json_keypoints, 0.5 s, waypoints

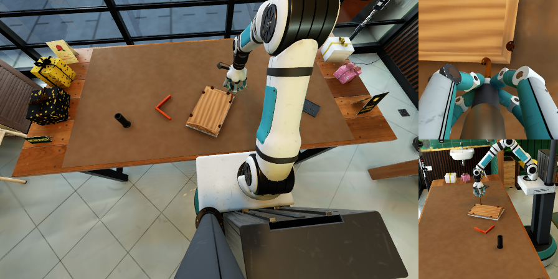R 585 -18 141, -4 0 -100, 16 -99 -1, 21, tips 0 -22 144, 18 -7 141, 10 13 140, -10 13 142, -19 -7 143. Base. Camera 0 181 836, 38 -4 -93, -10 -100 0
{"arm": {"points": [589.9, -18.6, 260.6, 581.9, 1.8, 140.9, 588.4, -38.3, 140.5], "thumb": [0.0, -21.8, 143.6], "index": [17.5, -6.6, 141.3], "middle": [10.1, 12.7, 140.4], "ring": [-10.4, 13.4, 141.5], "little": [-19.0, -6.8, 142.7]}, "base": [0.0, 0.0, 0.000]}

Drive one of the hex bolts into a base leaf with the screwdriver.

{"arm": {"points": [589.5, -19.0, 258.7, 582.8, -5.8, 138.9, 586.9, -31.4, 138.7], "thumb": [-2.0, -3.8, 132.6], "index": [-4.8, -1.7, 125.4], "middle": [-2.0, -3.2, 126.5], "ring": [2.4, -8.5, 122.7], "little": [8.5, -1.9, 123.8]}, "base": [0.0, -0.1, 0.000]}
